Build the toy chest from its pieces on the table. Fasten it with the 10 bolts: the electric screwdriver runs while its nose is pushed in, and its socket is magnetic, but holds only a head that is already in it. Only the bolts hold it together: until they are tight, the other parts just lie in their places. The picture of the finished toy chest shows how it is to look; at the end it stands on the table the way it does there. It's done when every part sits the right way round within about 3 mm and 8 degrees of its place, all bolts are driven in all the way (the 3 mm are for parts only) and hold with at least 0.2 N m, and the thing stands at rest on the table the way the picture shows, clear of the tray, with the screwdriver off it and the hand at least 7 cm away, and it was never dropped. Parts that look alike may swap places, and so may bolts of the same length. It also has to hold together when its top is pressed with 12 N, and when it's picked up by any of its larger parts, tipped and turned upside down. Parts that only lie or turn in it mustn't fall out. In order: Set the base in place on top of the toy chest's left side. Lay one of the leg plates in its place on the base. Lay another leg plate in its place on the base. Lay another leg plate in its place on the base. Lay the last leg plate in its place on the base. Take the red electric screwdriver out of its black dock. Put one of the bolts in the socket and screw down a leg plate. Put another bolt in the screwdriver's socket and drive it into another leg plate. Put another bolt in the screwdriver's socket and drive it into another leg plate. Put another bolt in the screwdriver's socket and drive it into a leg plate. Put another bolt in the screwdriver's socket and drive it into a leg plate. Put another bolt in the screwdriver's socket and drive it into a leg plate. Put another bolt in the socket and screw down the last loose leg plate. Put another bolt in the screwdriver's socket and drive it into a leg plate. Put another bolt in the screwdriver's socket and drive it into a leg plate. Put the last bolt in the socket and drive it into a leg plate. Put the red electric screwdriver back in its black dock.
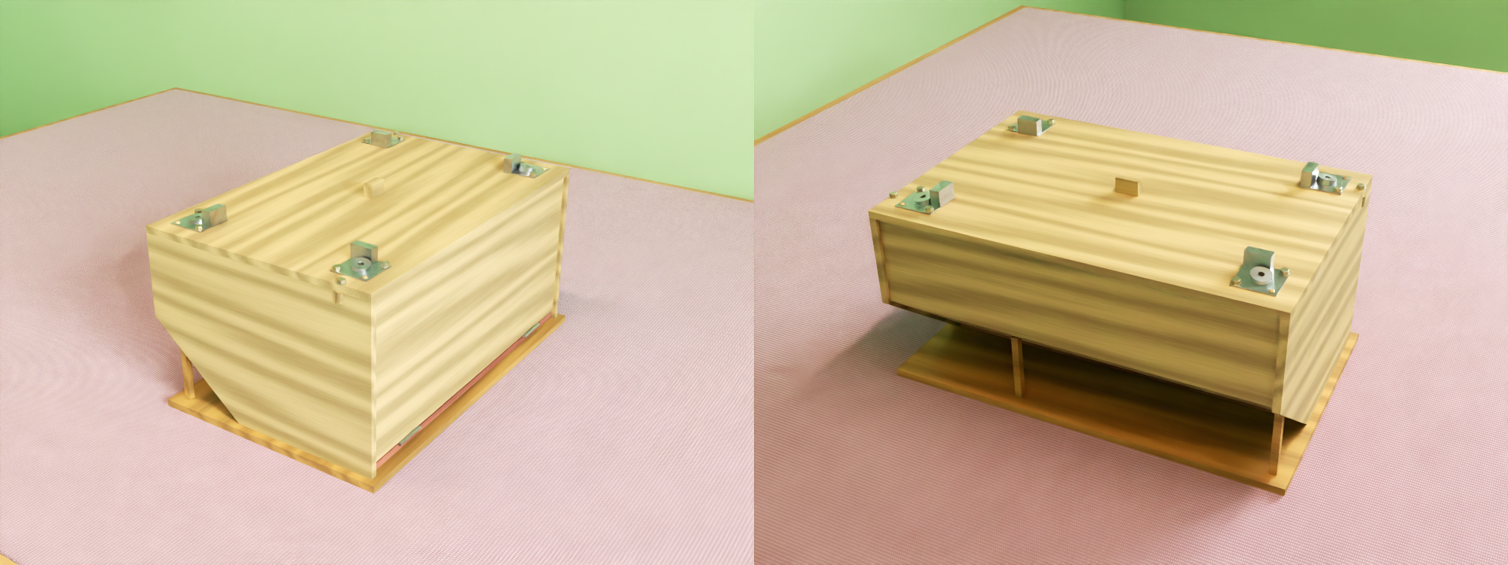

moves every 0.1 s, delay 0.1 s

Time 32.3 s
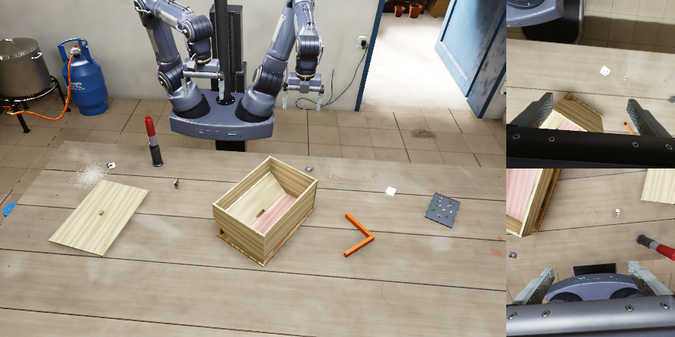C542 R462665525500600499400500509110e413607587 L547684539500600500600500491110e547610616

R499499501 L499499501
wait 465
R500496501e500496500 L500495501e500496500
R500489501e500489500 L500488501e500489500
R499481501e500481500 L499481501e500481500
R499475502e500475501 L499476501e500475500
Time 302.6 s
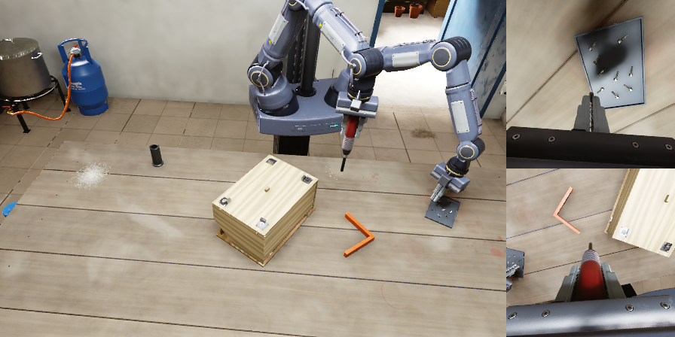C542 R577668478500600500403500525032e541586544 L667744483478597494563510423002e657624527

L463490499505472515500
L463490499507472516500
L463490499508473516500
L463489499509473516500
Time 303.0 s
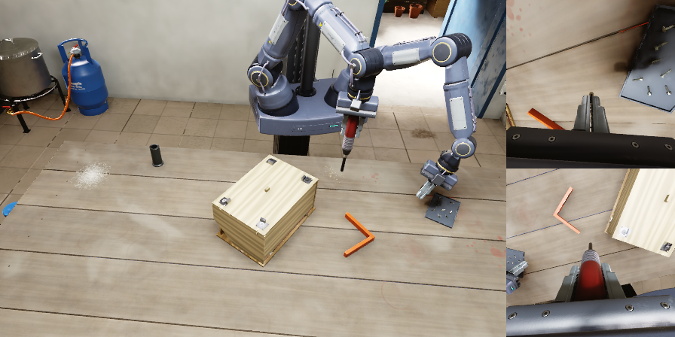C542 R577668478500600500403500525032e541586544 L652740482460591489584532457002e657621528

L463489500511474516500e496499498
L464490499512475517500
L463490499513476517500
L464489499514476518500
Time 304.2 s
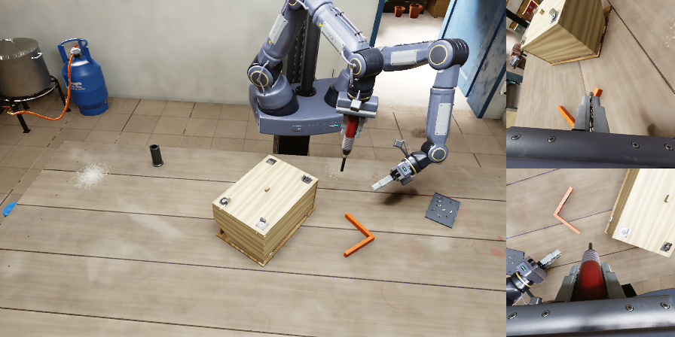C542 R577668478500600500403500525032e541586543 L607727480419554479527567569002e654623525

L466488499522486520500
L466488500523487519500
L466488500523489519500
L465488500523490520500e493514490
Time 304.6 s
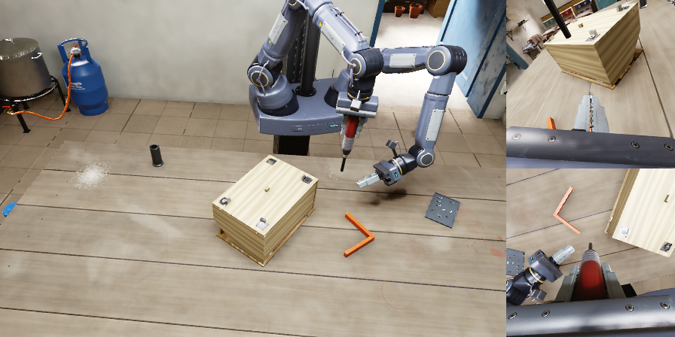C542 R577668478500600500403500525032e541586543 L593722479410537477494543590002e653627522

L467489499523491519500
L469489499522493518500
L476492500517495514500
L485494500511497509500
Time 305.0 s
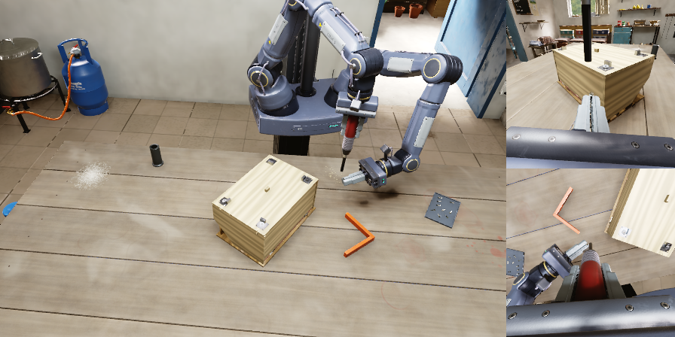C542 R577668478500600500403500525032e541586544 L579718478405519475476508597002e650633518

L493497500505499504500
hold
hold
hold
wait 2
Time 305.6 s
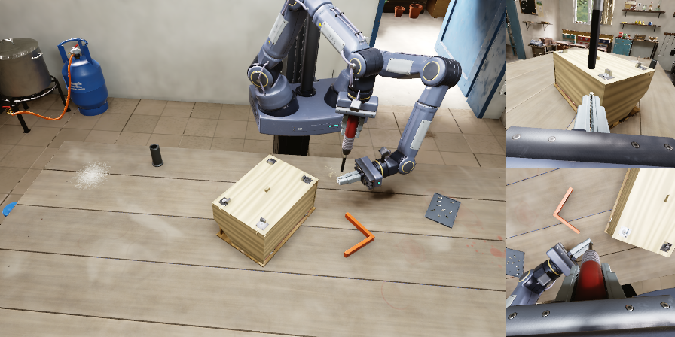C542 R577668478500600500403500525032e541586544 L577717478405516474474500597002e650635517

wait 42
R499499501
R499503502
R499508503
R500513503e507502499
R500515503
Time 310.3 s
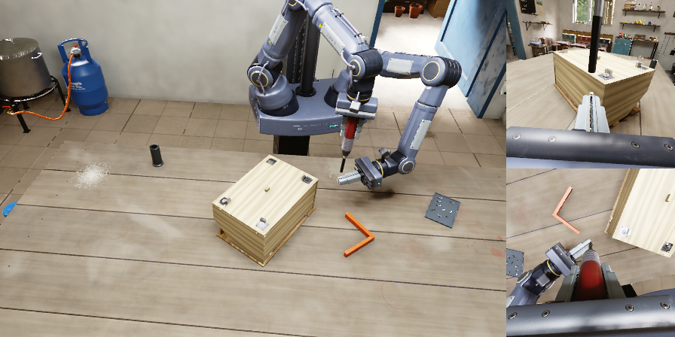C542 R577670478500600500403500525032e541586543 L577717478405516474474500597002e650635517

R500512503
R499507502
R499504502 L499498501
R499502502
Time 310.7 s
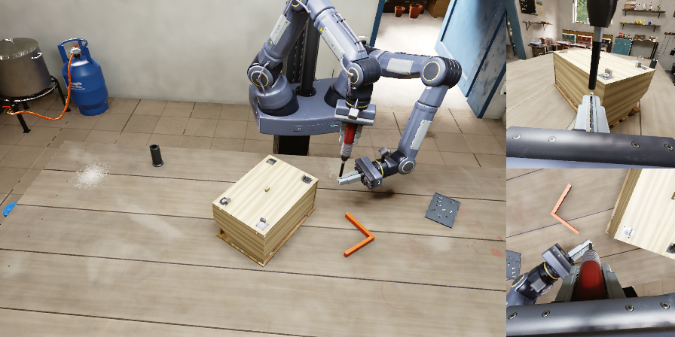C542 R577675479500600499403500525032e543587543 L577717478405516474474500597002e650635517

hold
hold
hold
hold
hold
R499499501
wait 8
R499499501
R499500501
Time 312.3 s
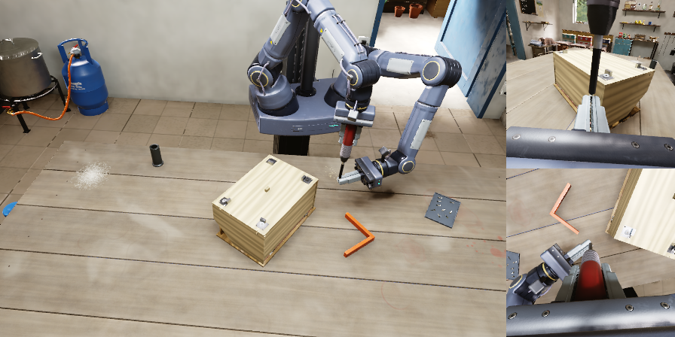C542 R577676479500600500403500525032e543587543 L577717478405516474474500597002e650635517

R499502501
R500503501
R499504501 L499499501
R499505501
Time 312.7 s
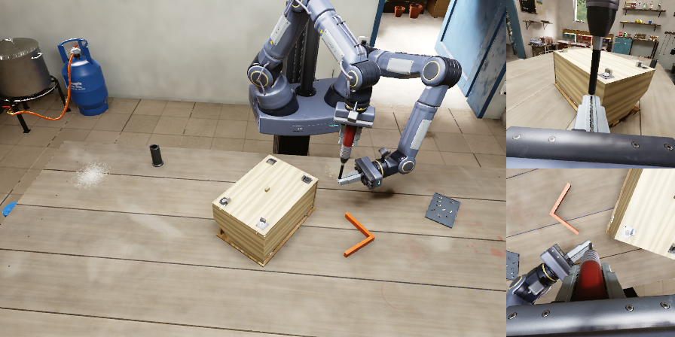C542 R577677479500600500403500525032e544587543 L577718478405516474474500597002e650635517

R499505501
R499505502
R499505502
hold
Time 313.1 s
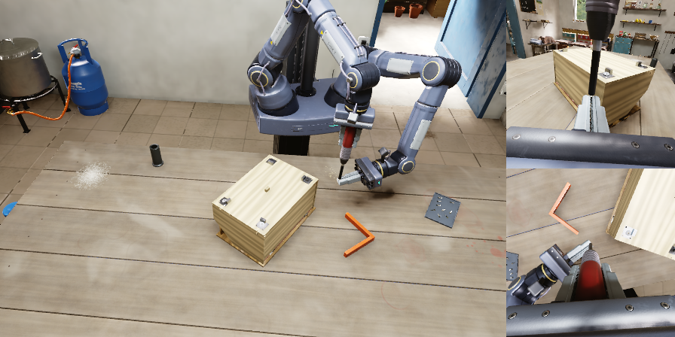C542 R577678479500600500403500525032e544587542 L577718478405517474474500597002e650635517

hold
R499501501
R499500501
R499499501
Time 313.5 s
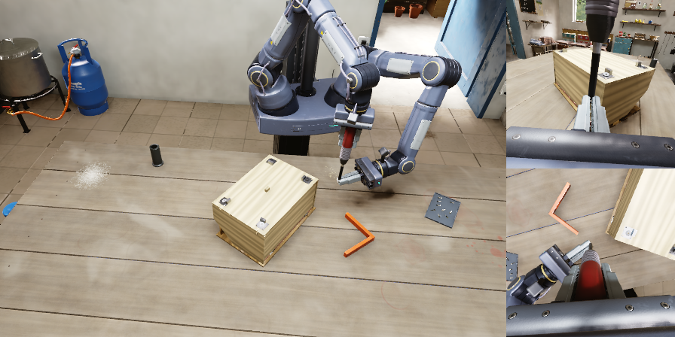C542 R577679479500600500403500525032e544587542 L577718478405516474474500597002e650635517

R499498501
R499498502
hold
hold
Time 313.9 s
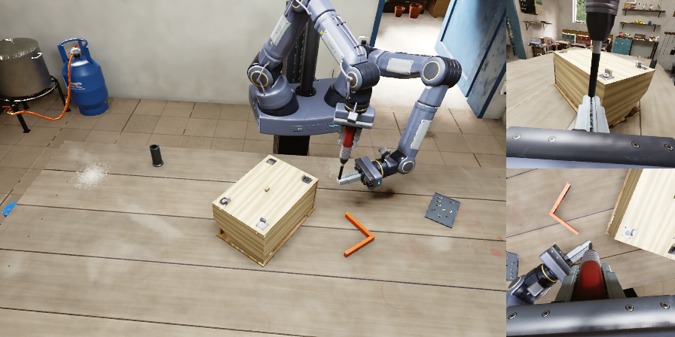C542 R577678479500600499403500525032e544587542 L577717478405516474474500597001e650635517

R500499501
hold
hold
hold
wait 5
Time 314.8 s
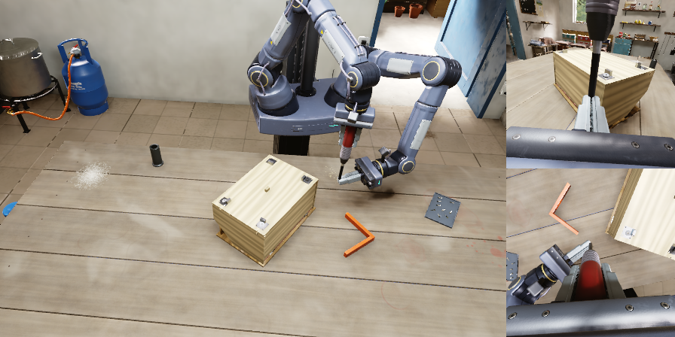C542 R577678479500600499403500525032e544587542 L577717478405516474474500597001e650635517

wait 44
L499499501500500500514
L499499501500500500513
hold
hold
hold
R498494501 L504500502
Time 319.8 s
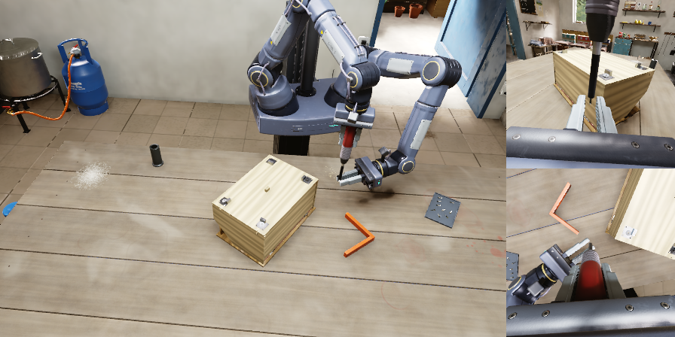C542 R577678479500600500403500525032e544587542 L577717478405516474474500597015e650635517

R497489500 L509501504
R489485493 L518501506
R478485484 L526502508
R466488476 L526503506503499498500
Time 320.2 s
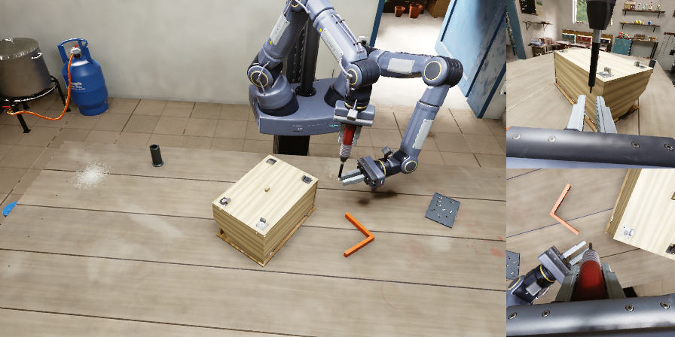C542 R576675478500600499403500525032e542586542 L581718479405516474474500597014e652635518

R460491471 L520504502506499496500
R456492469 L524508499513498492500
R456493469 L533513497519496487500
R457494469500500500500 L543515497523493484500
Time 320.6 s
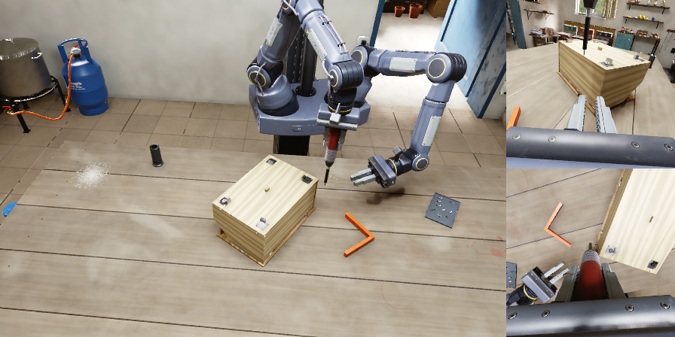C542 R560671466500600500403500525032e536587536 L591720480406524475472492596014e654632521

R457495469 L548516497525491482503e483478501
R458497470 L550516497525489481500
R457498469e491514475 L550516497524488481500
R456499469 L552516498523486480500
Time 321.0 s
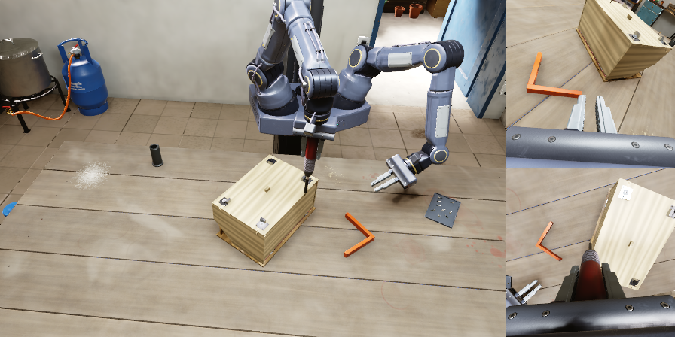C542 R543670452500600500403500525032e530590527 L611727479419554478456469584014e648623522

R456500468500501500500 L552516498522484480494
R458502469 L551515497520483480500
R457503469 L552515497519482479500
R459503471 L553514497518480479500
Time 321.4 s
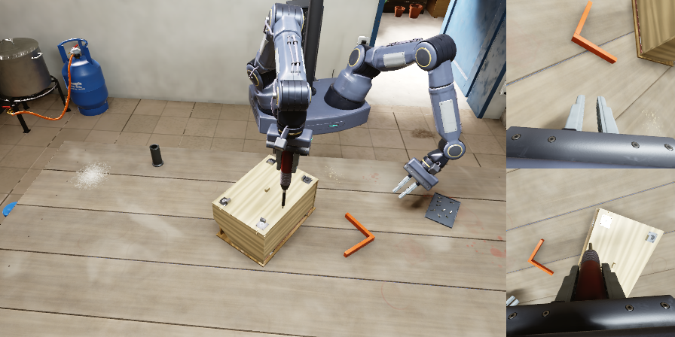C542 R524670438500600501403500526032e525598515 L633734478442580484430461560017e640620520

R462503473 L553514498516479478500e473515484
R472504480 L552514498513479478500
R482506488 L553513498512479477500
R493507496 L547512499509481479500
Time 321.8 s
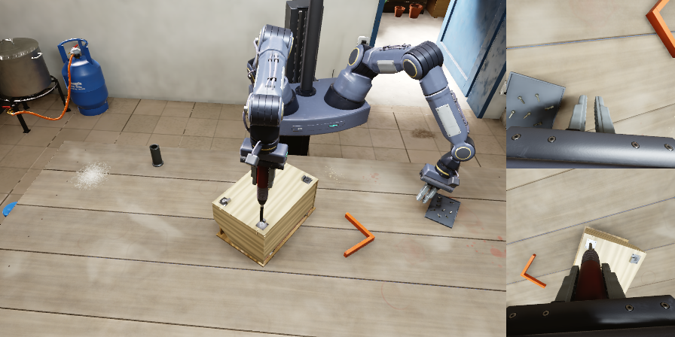C542 R509672427500600501403500526032e517609504 L656739476474596492407476527011e630625514

R497507500 L539512500506484483503
R499505502 L526513501504489488500
L512513501502494494500
L503509501
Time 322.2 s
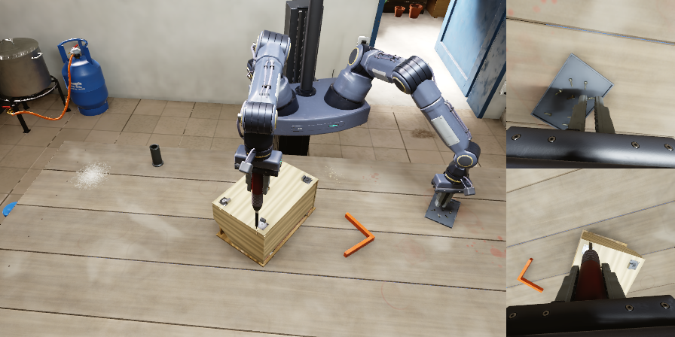C542 R507676425500600500403500526032e516611503 L672744476499600499400499503011e624634509

L501503502500500500503
L499500501500501500496
hold
hold
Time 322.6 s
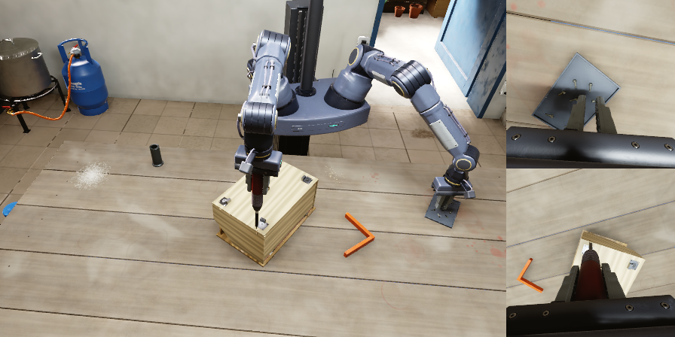C542 R507676425500600500403500526032e516611503 L673747476500600500400500501014e624636509

hold
hold
hold
hold
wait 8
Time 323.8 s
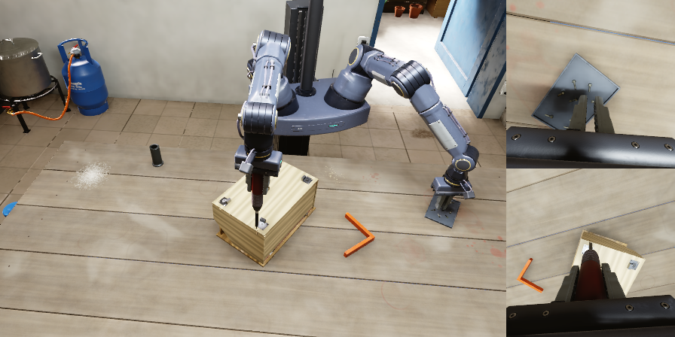C542 R507676425500600500403500526032e516611503 L673747476500600500400500501010e623636509

hold
hold
hold
hold
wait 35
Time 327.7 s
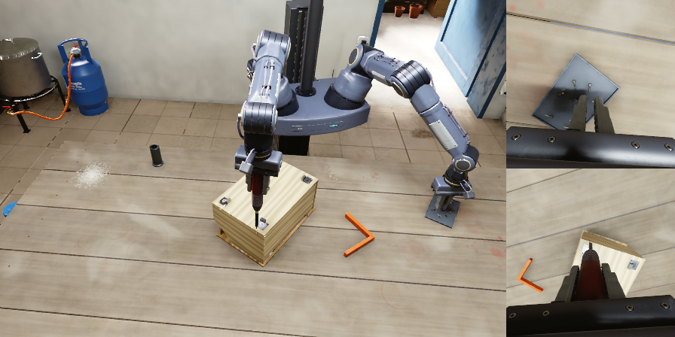C542 R507676425500600500403500526032e516611503 L673747476500600500400500501010e623636509

hold
hold
hold
hold
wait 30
